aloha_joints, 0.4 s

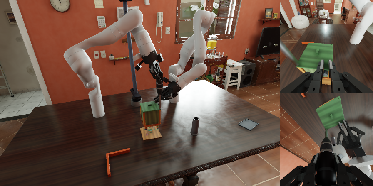R joints 0 57 -116 77 71 99 151, 453 29 388, 19 33 -93, -87 50 0, 36. L joints -19 29 -27 129 -74 50 149, 374 52 227, 0 -87 -49, -100 0 0, 12. Camera 1140 -254 665, -87 22 -43, 27 96 -5
[-0.324, 0.506, -0.465, 2.255, -1.296, 0.877, 2.602, 0.14, -0.004, 0.996, -2.017, 1.347, 1.244, 1.728, 2.642, 0.42]

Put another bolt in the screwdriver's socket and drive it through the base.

[-0.318, 0.510, -0.462, 2.256, -1.297, 0.864, 2.603, 0.14, -0.007, 1.009, -2.013, 1.361, 1.246, 1.721, 2.636, 0.00]
